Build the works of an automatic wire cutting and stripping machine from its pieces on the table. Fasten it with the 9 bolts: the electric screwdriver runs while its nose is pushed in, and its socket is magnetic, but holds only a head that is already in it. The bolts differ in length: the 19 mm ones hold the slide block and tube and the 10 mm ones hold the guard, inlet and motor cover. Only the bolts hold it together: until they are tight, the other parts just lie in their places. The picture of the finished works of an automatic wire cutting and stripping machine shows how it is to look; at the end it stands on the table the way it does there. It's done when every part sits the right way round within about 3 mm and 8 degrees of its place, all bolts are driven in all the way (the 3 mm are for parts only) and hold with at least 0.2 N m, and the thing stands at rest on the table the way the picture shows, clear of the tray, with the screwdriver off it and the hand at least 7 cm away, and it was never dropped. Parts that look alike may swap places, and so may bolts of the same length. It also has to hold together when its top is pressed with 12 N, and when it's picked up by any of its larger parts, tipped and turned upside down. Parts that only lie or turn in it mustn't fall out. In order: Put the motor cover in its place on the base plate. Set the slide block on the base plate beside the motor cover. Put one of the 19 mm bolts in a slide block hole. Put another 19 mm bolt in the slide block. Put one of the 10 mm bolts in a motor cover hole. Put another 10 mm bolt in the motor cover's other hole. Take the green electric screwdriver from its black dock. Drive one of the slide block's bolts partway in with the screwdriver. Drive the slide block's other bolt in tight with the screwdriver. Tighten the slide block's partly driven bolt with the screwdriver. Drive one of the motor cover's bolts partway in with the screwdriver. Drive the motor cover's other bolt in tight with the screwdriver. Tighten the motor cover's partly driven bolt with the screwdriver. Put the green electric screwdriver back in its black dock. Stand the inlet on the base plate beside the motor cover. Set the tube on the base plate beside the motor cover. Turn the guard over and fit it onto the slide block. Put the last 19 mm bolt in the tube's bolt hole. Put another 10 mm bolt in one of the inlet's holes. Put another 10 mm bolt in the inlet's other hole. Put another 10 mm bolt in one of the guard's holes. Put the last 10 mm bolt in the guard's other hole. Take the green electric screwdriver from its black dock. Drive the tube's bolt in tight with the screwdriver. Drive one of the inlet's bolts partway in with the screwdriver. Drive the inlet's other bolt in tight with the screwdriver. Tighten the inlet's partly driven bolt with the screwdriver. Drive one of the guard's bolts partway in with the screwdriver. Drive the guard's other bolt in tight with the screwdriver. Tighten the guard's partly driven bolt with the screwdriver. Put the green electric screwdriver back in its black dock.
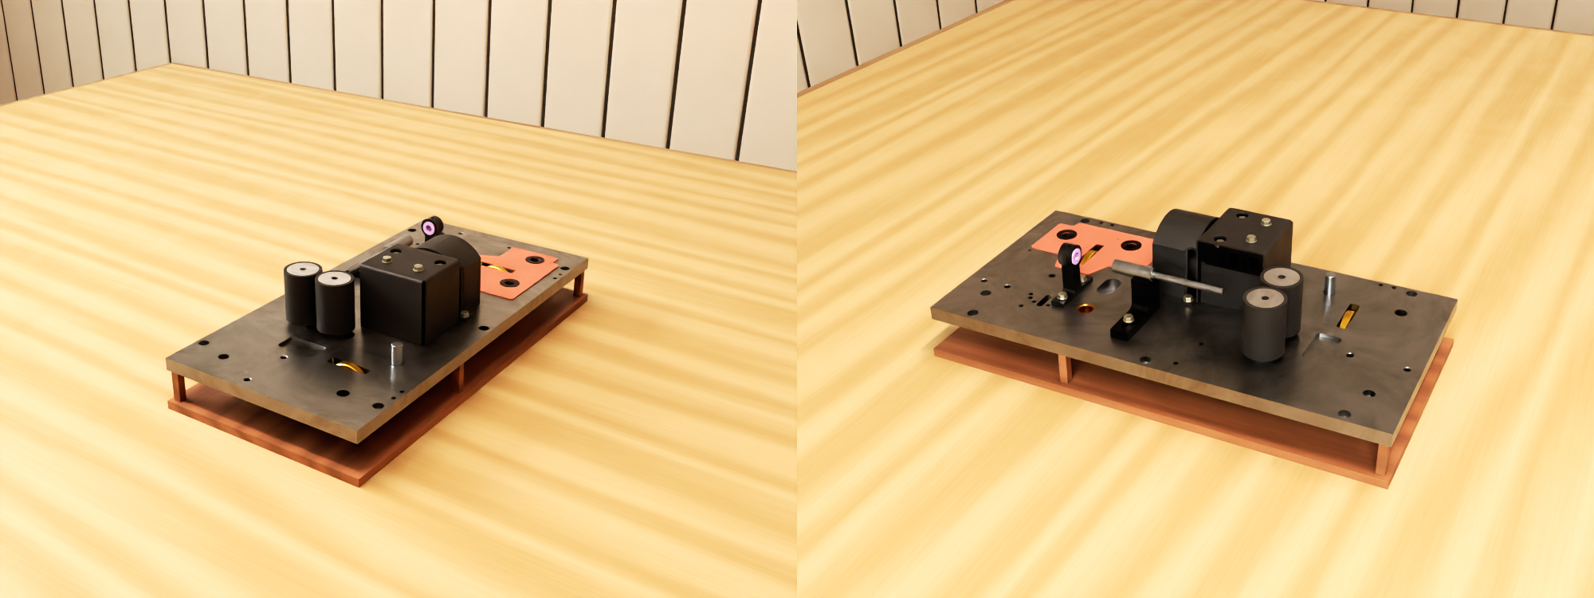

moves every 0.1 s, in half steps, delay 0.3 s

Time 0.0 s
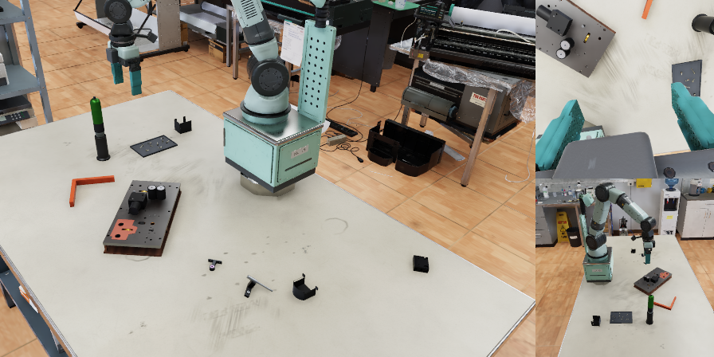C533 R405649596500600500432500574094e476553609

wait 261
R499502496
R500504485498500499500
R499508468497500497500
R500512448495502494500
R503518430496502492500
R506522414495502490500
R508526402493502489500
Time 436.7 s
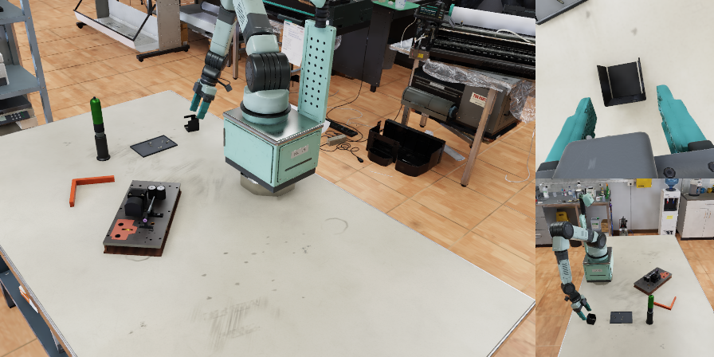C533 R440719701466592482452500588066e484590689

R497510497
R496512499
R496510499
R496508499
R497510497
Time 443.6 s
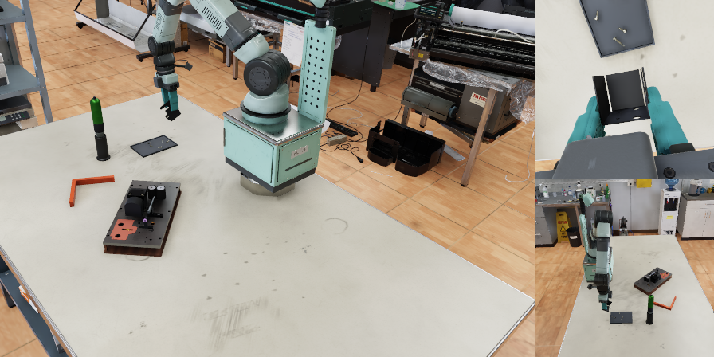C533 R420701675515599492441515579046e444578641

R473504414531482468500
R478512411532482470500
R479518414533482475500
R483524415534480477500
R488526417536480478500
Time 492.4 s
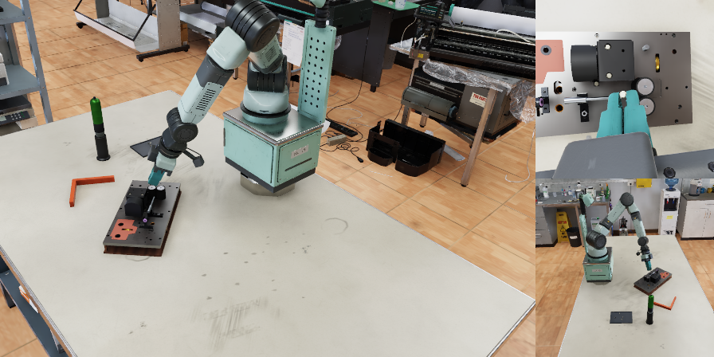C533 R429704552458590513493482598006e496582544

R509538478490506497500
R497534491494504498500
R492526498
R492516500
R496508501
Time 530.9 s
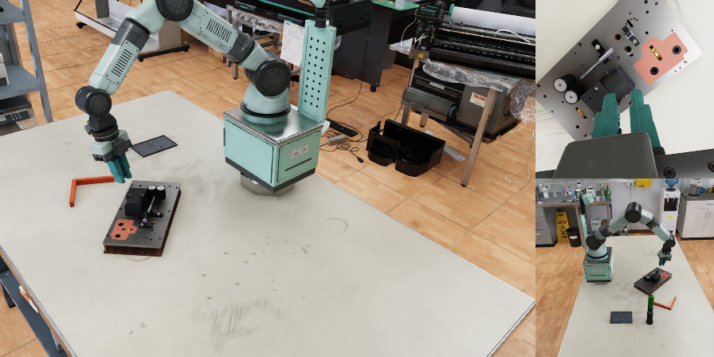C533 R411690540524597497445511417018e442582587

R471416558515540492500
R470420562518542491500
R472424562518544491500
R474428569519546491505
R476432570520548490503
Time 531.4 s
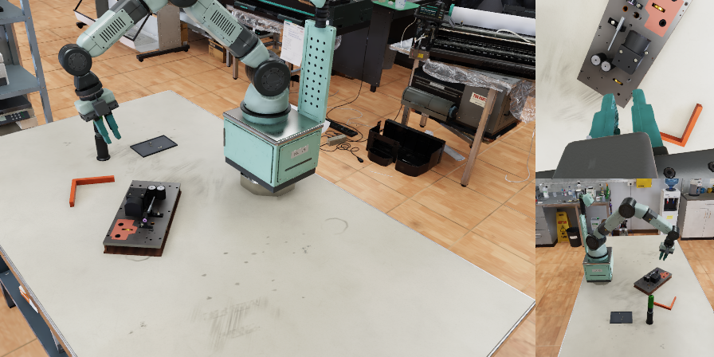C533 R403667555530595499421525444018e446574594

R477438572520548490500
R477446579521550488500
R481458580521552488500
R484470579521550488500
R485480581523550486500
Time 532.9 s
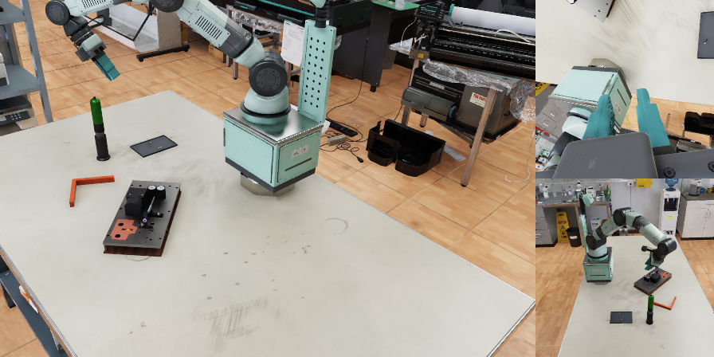C533 R391650616558581491453543577026e436582613

R511580564519536485500
R513580559517532486500
R516586557517532485500e471562526
R517586553517532486500
R517588553517530486504
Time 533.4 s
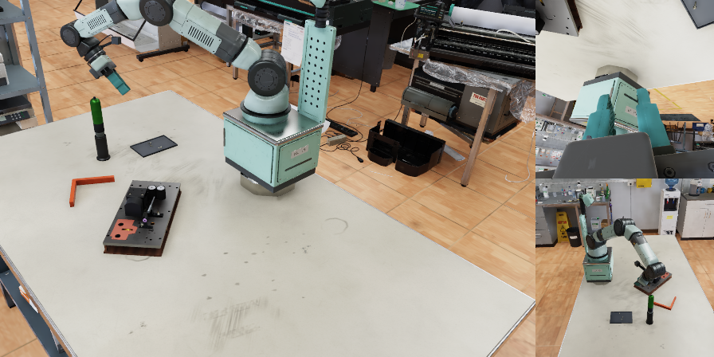C533 R394670634564575482491530595026e428594622

R517586552517530486500
R520588548516528484500
R519588546515528486500
R517582541512524487500
R511576531509518490500
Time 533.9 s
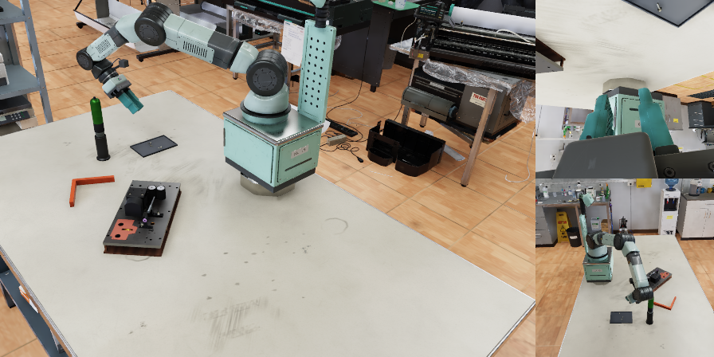C533 R398693649568569474522515596030e421612631

R510574522508512494500
R505564512505508497503
R503552505
R502534501
R500522500500500500496
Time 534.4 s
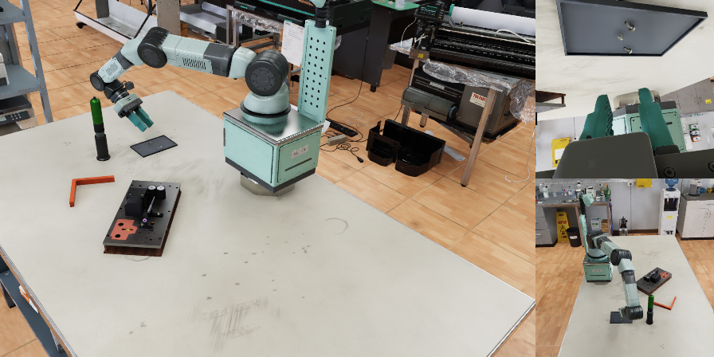C533 R403715658569564468542501591030e419633640

R500512500
R500504500
hold
hold
R500500500
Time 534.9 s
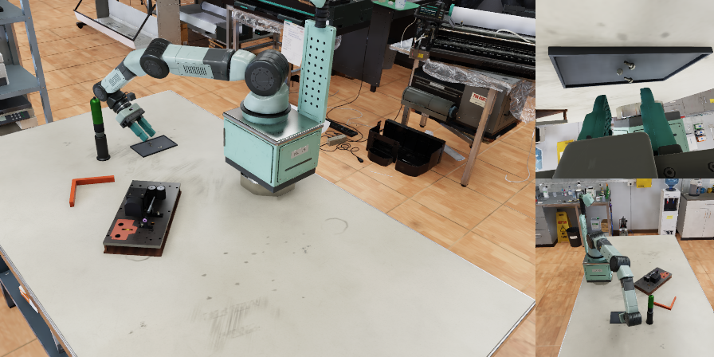C533 R403724659569564467543500590031e420642642

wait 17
R500502500500500500497
R502504501500498500507
R503508499500496500490
R505512497500496500494
R507518498500496500488
R507520498500494500500
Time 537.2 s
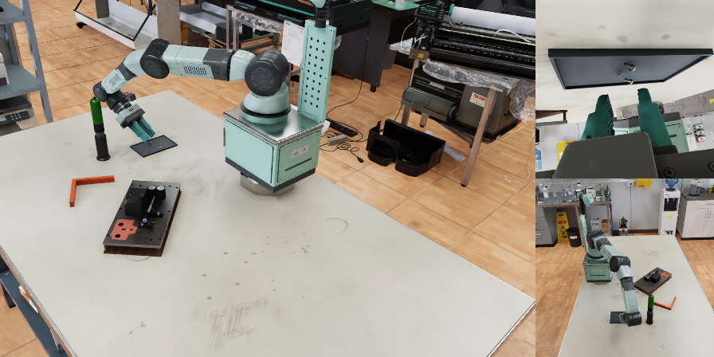C533 R403724659570564467543500590025e420642642

R505518497500494500491
R503512497500496500500
R503506499
hold
hold
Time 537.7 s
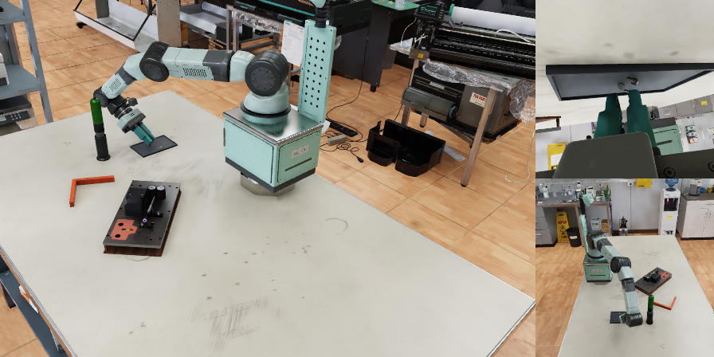C533 R404729658571564470538500592010e420644641

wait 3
R500502500
R500504500
R500506500
R500506500
R501506498
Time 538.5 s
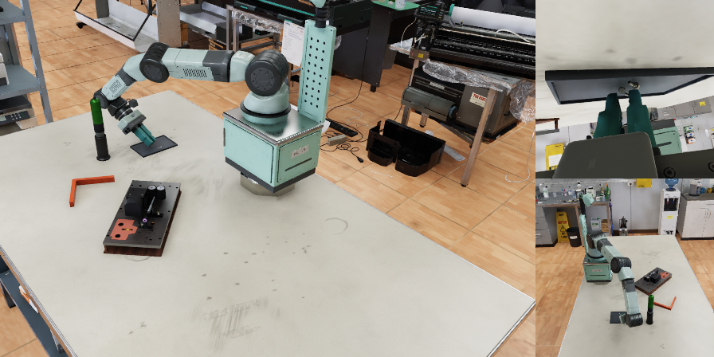C533 R405730658571564471538500593010e420644641

R501508498
R500500500
hold
hold
hold
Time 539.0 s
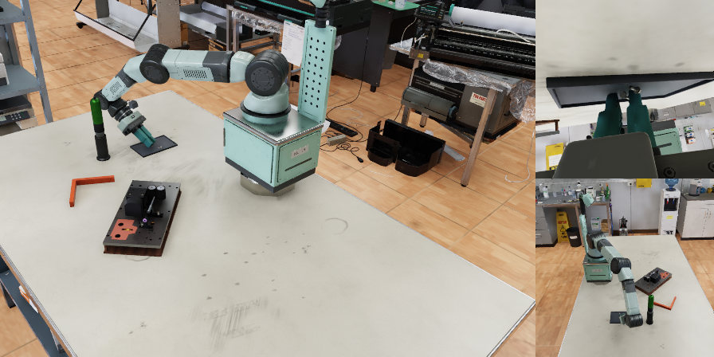C533 R405731658571564471538500593010e420646641

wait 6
R500500500500500500490
hold
hold
hold
hold
hold
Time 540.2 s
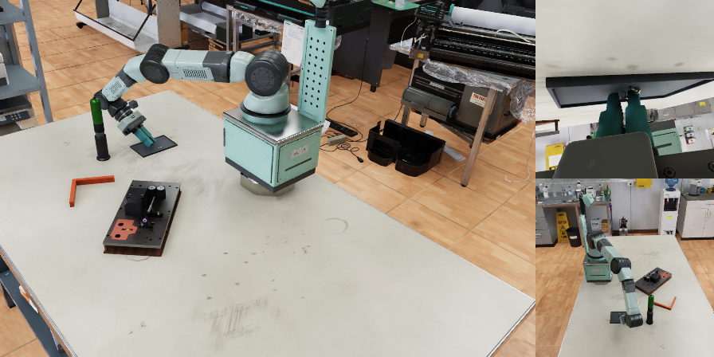C533 R405731658571564471538500593007e420645641

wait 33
R500496500
R500492500
R500480500
R501466498
R495448494501498503500
R493434487505498506500
R490424478508496509500
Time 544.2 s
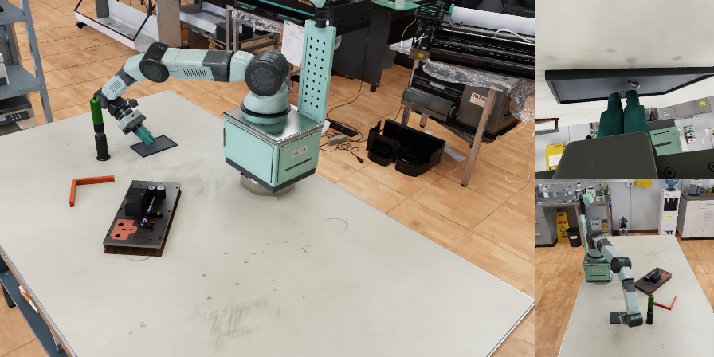C533 R405729658571564471538500593006e419643640

R487420469509496511500
R484416457510494516500
R483414448510494520500
R482416444510494520500
R483418447510494520500
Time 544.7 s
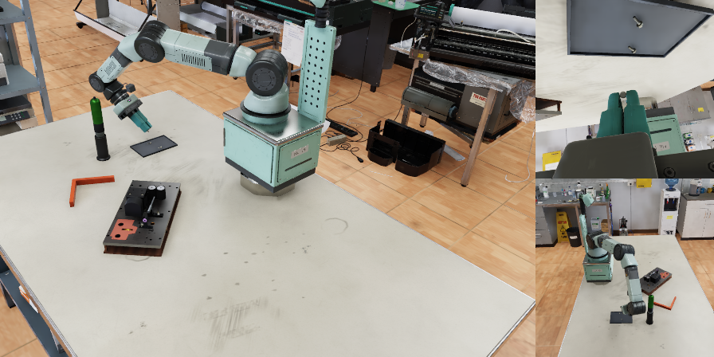C533 R403711654568570476536498593006e419622633

R484416445510494520500
R484418445510496522500
R485418441508496521500
R489422442506496521500
R489422440506494521500
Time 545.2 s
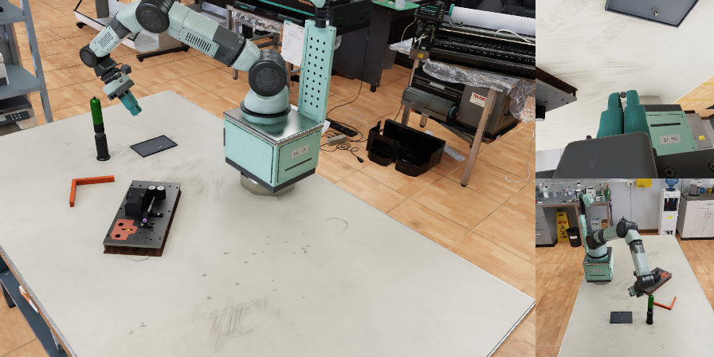C533 R398689639554583487531495595006e427595617

R491422436507494523500
R492424431505494525500
R495430429503496524500
R497432424503494524500
R502438421503494524500
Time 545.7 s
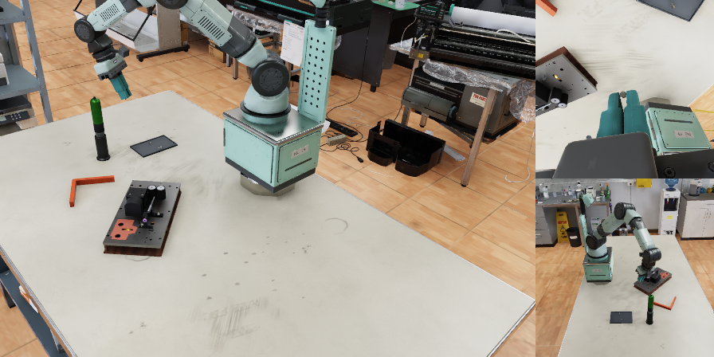C533 R395667623536593495528494596006e443574605

R506444414501494523500
R511456413501494523500
R515466406501494523500
R519478401499494523500
R522496404498494520500
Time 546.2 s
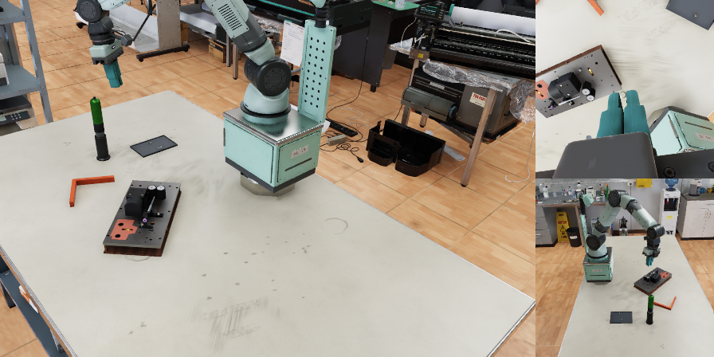C533 R395650603514599499524497597006e462561598

R527512406498492518500
R532528412499492516500
R535540417500494515500
R537550423500494513500
R538558426501494511500e515508461
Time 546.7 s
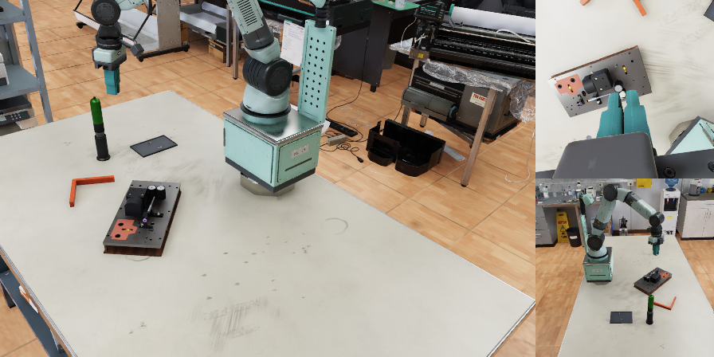C533 R400646577494600499518502598006e476555594

R539566430499494510500
R539572437500496508500
R541576444502496507500
R541576448502494507500
R541578450500494506500
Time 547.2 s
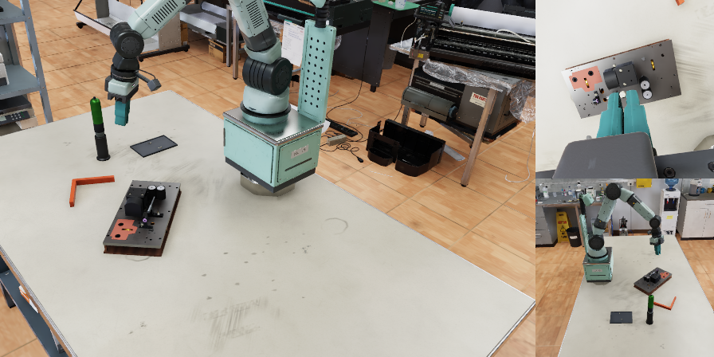C533 R409660556483599499512503599006e481556585

R542582452500496506500
R544584455502496507500
R543582457503496505500
R542584461501496504500
R541584463501496504500
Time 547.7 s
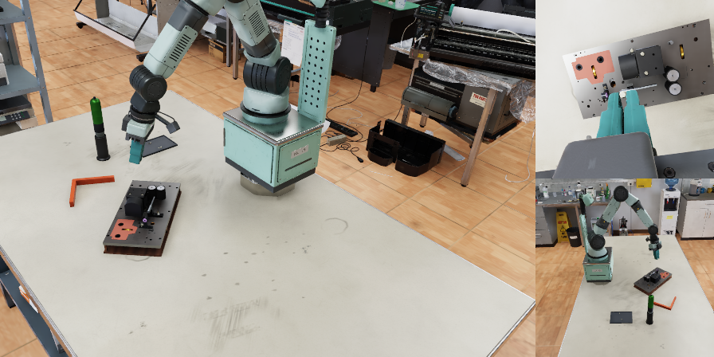C533 R420682542477597499508502600006e481563570

R536584465501496504500
R529578469501496504500
R519572479501498504500
R506560487
R496546492
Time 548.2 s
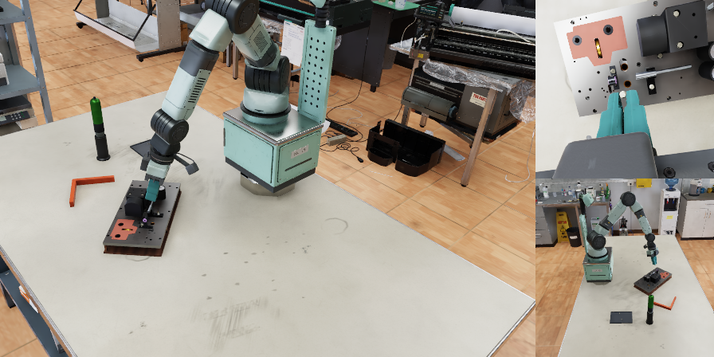C533 R431704531472596500504501600006e484577551

R490534497
R490522499
R494512500
R498504499
hold
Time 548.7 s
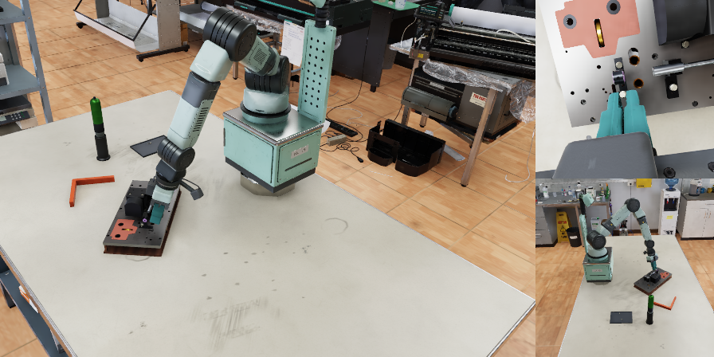C533 R433719528470596501503500600006e483589542

hold
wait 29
R498504499
R498508499
R498508499
R498506499
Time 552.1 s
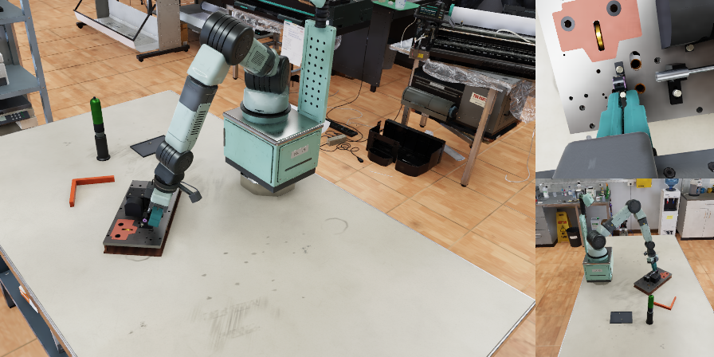C533 R432721528470596500503501600006e482591541

R498504499
R500504500
R500504500
R500504500
R500504500
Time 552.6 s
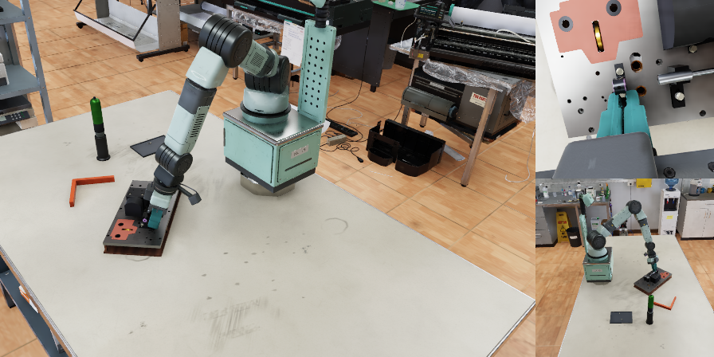C533 R431722528470596500503501600006e481592541

hold
R500502500
hold
hold
hold
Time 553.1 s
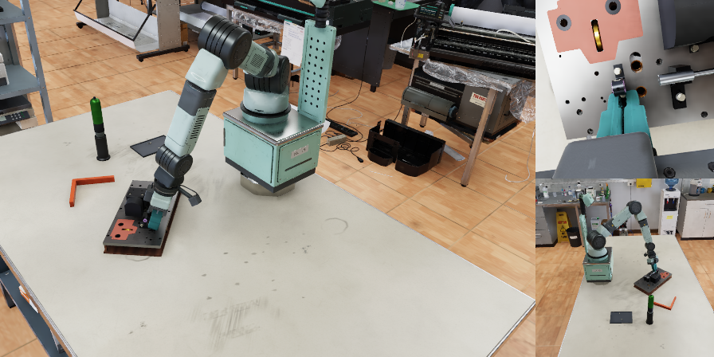C533 R431723528470596500503501600006e481593540

hold
hold
hold
hold
hold
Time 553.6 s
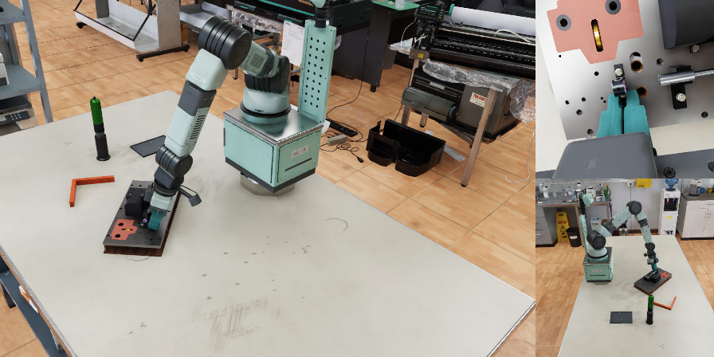C533 R431723528470596500503501600006e481593540

R500500500502500501515
R500500500502500501506
hold
hold
hold
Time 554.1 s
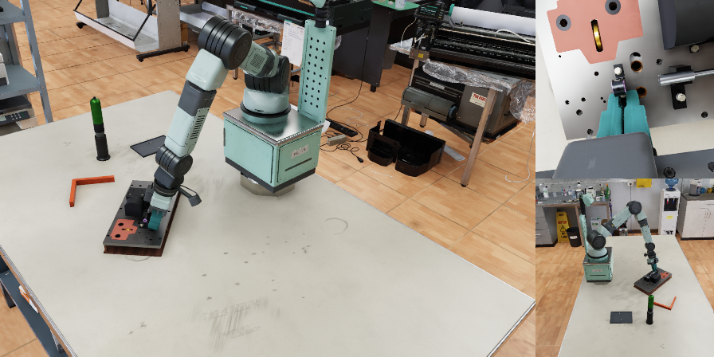C533 R431723528470595501503500600006e481593540

hold
hold
hold
hold
hold
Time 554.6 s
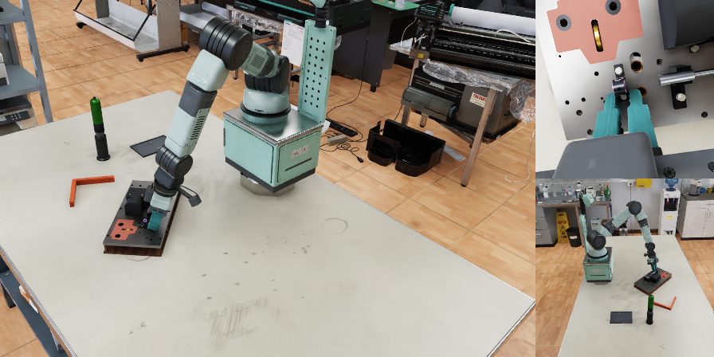C533 R431723528470595501503500600012e481593540

hold
hold
hold
hold
hold
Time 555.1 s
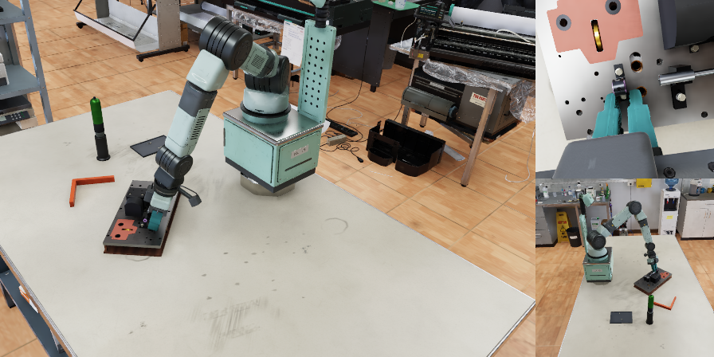C533 R431723528470595501503500600012e481593540

hold
hold
hold
hold
hold
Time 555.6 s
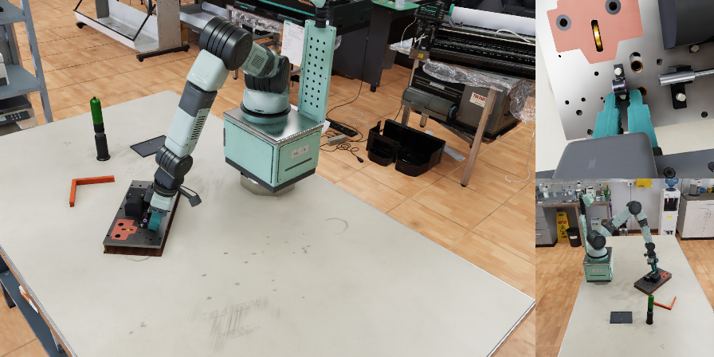C533 R431723528470595501503500600012e481593540

hold
hold
hold
hold
hold
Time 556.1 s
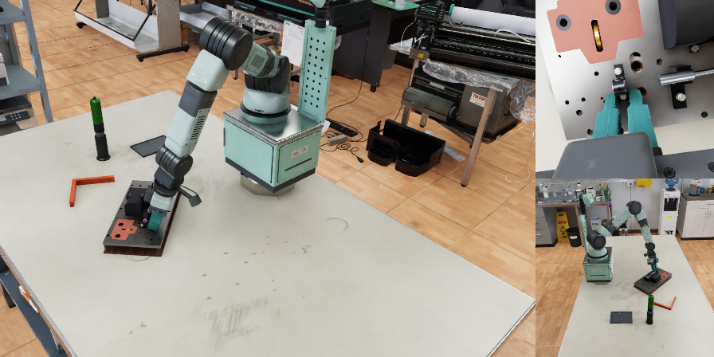C533 R431723528470595501503500600012e481593540

hold
hold
hold
hold
hold
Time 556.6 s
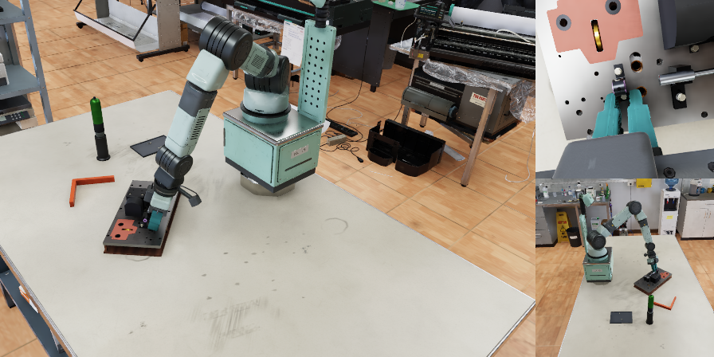C533 R431723528470595501503500600012e481593540

hold
hold
hold
hold
hold
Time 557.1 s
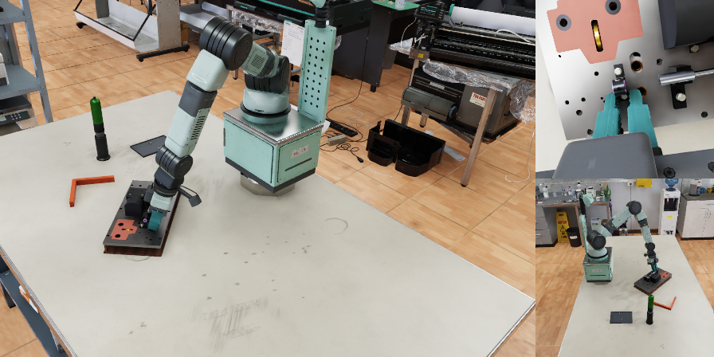C533 R431723528470595501503500600012e481593540

hold
hold
hold
hold
hold
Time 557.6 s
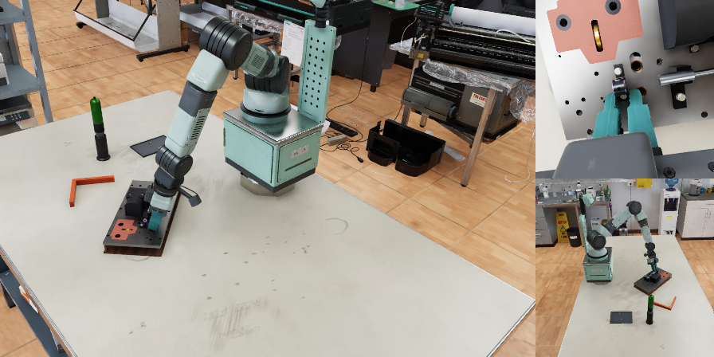C533 R431723528470595501503500600012e481593540

R502496501
R504490501500500500504
R506476500
R508464500500500500503
R502454507
